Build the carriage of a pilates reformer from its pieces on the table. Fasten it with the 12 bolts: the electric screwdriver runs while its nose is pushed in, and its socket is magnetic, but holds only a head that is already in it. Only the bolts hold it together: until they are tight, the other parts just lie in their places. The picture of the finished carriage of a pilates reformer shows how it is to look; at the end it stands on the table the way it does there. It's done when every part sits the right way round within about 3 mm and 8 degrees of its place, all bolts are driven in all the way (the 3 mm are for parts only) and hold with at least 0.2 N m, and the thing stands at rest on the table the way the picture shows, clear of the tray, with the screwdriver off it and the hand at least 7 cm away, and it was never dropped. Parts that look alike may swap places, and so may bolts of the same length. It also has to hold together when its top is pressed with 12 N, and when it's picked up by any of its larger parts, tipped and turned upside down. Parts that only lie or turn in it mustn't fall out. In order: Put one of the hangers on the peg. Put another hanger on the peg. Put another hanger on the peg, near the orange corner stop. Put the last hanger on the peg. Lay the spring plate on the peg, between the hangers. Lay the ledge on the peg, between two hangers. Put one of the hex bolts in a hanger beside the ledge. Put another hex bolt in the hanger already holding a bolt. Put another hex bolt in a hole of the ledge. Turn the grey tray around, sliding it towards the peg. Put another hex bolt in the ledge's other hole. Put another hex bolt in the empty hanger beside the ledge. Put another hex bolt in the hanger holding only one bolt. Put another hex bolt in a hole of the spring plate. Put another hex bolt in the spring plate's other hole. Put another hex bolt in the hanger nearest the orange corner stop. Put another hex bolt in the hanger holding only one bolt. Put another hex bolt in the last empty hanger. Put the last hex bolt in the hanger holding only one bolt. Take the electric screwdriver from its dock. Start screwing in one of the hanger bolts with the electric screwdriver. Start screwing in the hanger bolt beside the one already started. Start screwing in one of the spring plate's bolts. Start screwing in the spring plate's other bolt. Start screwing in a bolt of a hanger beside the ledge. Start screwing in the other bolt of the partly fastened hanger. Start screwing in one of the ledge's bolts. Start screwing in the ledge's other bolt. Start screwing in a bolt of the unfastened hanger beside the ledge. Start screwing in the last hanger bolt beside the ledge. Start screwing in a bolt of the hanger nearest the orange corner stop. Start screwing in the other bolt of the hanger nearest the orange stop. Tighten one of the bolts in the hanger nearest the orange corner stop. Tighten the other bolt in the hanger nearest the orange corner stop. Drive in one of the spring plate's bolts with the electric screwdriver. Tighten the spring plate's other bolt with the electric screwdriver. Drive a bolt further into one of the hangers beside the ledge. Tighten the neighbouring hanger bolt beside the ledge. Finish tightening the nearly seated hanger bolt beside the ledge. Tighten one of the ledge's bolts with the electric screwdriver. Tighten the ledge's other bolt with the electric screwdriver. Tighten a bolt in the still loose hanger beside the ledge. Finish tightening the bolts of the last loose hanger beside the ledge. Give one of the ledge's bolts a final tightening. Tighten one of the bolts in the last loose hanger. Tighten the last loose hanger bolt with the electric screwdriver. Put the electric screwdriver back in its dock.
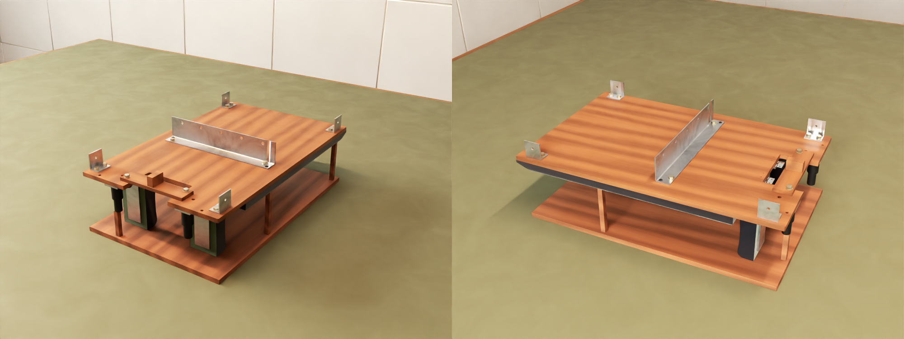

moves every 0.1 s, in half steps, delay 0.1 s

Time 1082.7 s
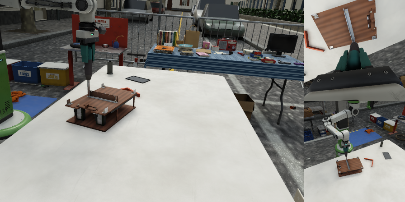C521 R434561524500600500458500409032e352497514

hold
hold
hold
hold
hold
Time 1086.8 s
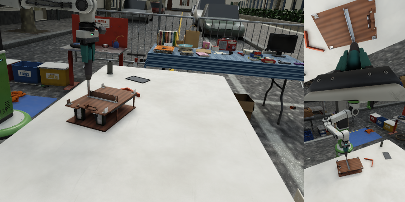C521 R434561524500600500458500409032e352497514

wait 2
R500498500
R500500500
hold
R498500500
hold
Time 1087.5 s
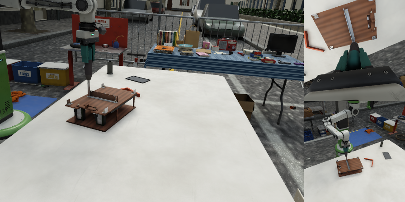C521 R434561524500600500458500409032e352497514

hold
R500500500
hold
hold
hold
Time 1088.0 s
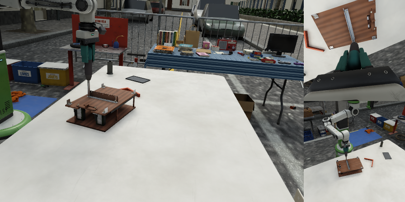C521 R434561524500600500458500409032e352497514

hold
hold
hold
hold
hold
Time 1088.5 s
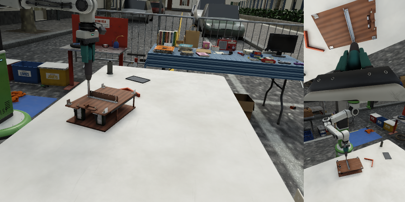C521 R434561524500600500458500409032e352497514

hold
hold
hold
hold
R500500498
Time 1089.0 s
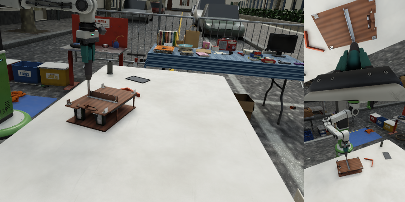C521 R434561524500600500458500409032e352497514

hold
R502500498
R502500500
R500500502
R498500502
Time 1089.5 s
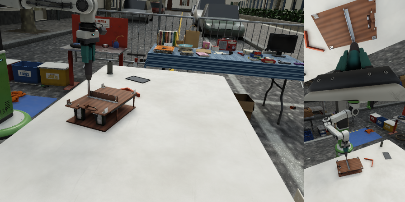C521 R434561524499600500458500409032e353497514

R496500501
hold
R498500498
R498500498
R499500496
